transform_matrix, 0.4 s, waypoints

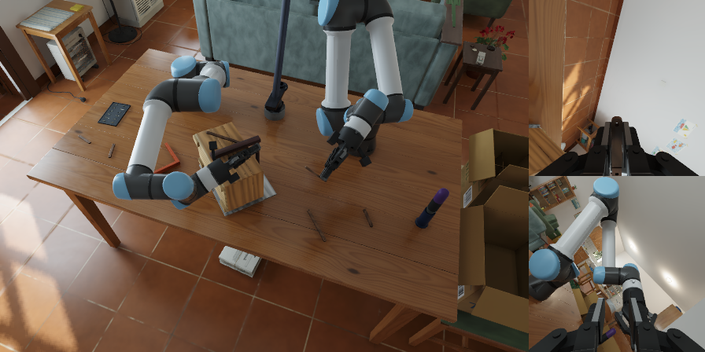R 521 94 327, -74 62 26, 49 24 83, 26. L 523 338 320, 85 -30 -44, 52 27 81, 11. Camera 1204 375 1169, -57 -20 -80, -34 94 0
right matrix: -0.453 0.494 -0.742 0.521 -0.747 0.244 0.619 0.094 0.487 0.834 0.258 0.327; gripper: 0.026
left matrix: 0.124 0.517 0.847 0.523 0.917 0.268 -0.297 0.338 -0.380 0.813 -0.440 0.320; gripper: 0.011

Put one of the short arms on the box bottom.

left matrix: 0.352 0.501 0.791 0.491 0.816 0.248 -0.521 0.222 -0.457 0.829 -0.321 0.330; gripper: 0.000
